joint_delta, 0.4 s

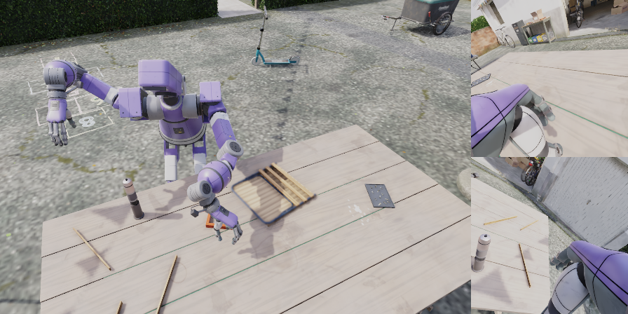R joints 72 125 -8 114 121 -72 16, 369 -383 381, 0 0 -100, 100 0 0, 96, tips 15 -12 123, 21 106 124, 4 106 125, -13 107 122. L joints 107 17 -58 56 21 -100 104, 721 220 98, 22 -5 -98, -24 -97 0, 37, tips 15 -21 124, 23 -73 125, 6 -73 126, -10 -40 66. Torso joints 310. Base. Camera 1383 208 1063, -76 6 -64, 8 100 -1

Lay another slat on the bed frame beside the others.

R500500501500500500501500 L500501500500500500500501t500500500i500501500m500500500r500500500 B540434500
